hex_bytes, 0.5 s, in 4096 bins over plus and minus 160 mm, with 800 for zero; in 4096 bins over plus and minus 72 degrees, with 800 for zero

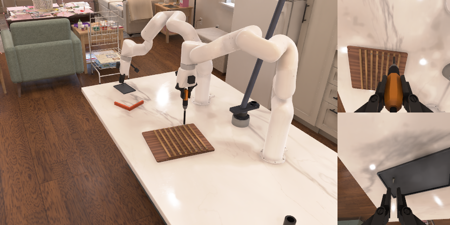R -306 927 2113, -22 97 -4, 26 2 -97, 11. L 109 764 1569, -2 100 1, 89 1 46, 27. Camera 1740, 1 49 87, 100 -2 0

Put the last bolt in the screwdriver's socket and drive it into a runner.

800800800800800800DF87FE80A82F800800800FCB
